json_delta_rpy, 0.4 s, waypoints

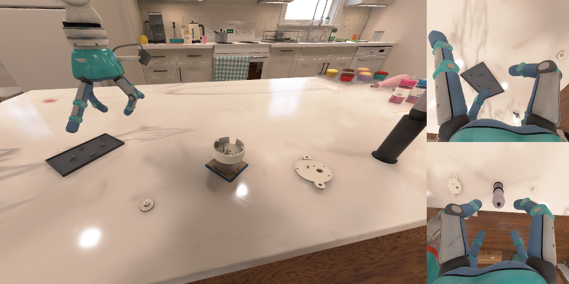R 419 -466 284, 0 0 -100, -58 -82 0, 74, tips 0 -44 123, 43 0 123, 0 43 123, -43 0 123. L 508 185 113, -1 1 -100, -35 -94 0, 49, tips 0 32 113, 93 0 111, 0 -31 113, -95 0 110. Base. Head -5 35. Camera 165 -7 260, 82 -7 -57, -8 -100 0

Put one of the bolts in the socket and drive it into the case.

{"right": {"position": {"x": 0.1, "y": -0.2, "z": -0.2}, "rotation": {"roll": 0.0, "pitch": -0.1, "yaw": 0.0}, "grip": 0.59, "thumb": {"thumb_x": 0.0, "thumb_y": -0.2, "thumb_z": 0.0}, "index": {"index_x": 0.7, "index_y": 0.0, "index_z": 0.0}, "middle": {"middle_x": 0.0, "middle_y": 0.7, "middle_z": 0.0}, "ring": {"ring_x": -0.7, "ring_y": 0.0, "ring_z": 0.0}}, "left": {"position": {"x": 23.3, "y": 73.5, "z": -18.4}, "rotation": {"roll": -0.1, "pitch": 0.1, "yaw": -11.6}, "grip": 0.18, "thumb": {"thumb_x": 0.0, "thumb_y": -10.0, "thumb_z": -1.2}, "index": {"index_x": 3.2, "index_y": 0.0, "index_z": -3.4}, "middle": {"middle_x": 0.0, "middle_y": 17.4, "middle_z": -1.4}, "ring": {"ring_x": -1.1, "ring_y": 0.0, "ring_z": -0.7}}, "base": {"forward": -0.1, "left": 0.0, "turn_left": 0.0}, "head": {"pan": 0.2, "tilt": 0.0}}
